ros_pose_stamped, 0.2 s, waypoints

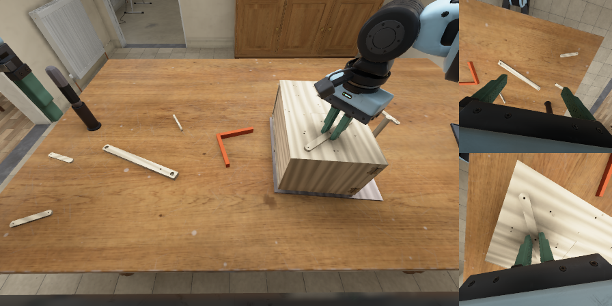R 523 -239 173, 0 1 -100, 82 57 0, 15. L 449 339 293, 0 0 -100, 0 100 0, 110. Base. Camera 207 0 490, 62 0 -78, -1 -100 0
right_pose: {position: {x: 0.5228, y: -0.2386, z: 0.1730}, orientation: {x: -0.465, y: -0.885, z: -0.002, w: 0.002}}
right_gripper: {position: 0.0148}
left_pose: {position: {x: 0.4493, y: 0.3389, z: 0.2928}, orientation: {x: 0.002, y: -1.000, z: 0.000, w: 0.001}}
left_gripper: {position: 0.1100}
base: {forward: 0.0000, left: 0.0000, turn_left: 0.000}

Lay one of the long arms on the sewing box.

right_pose: {position: {x: 0.5228, y: -0.2385, z: 0.1680}, orientation: {x: -0.465, y: -0.886, z: -0.002, w: 0.002}}
right_gripper: {position: 0.0000}
left_pose: {position: {x: 0.4494, y: 0.3388, z: 0.2927}, orientation: {x: 0.002, y: -1.000, z: 0.000, w: 0.000}}
